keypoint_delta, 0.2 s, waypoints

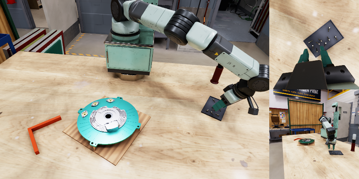R 406 534 564, -19 93 33, 89 2 46, 40. Camera 600, 2 62 78, 100 -3 0

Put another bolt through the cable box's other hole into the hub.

R507512501501501500500500502
